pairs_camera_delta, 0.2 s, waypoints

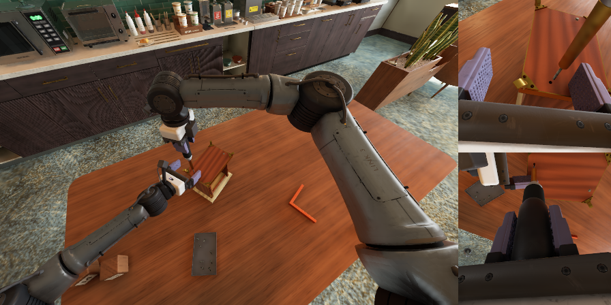R -138 -28 483, -1 59 81, 28 -77 57, 34. L -170 70 631, 47 -53 71, 87 39 -29, 94. Base. Head -27 54. Camera 763, 0 -59 -81

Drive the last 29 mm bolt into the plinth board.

R: position x=+0 y=+2 z=+3 grip=-34 | L: position x=+0 y=+0 z=+1 rotation rx=+0.0 ry=-0.3 rz=+0.1 | base forward=+0 left=+0 turn_left=+0.0 | head pan=-0.1 tilt=+0.0
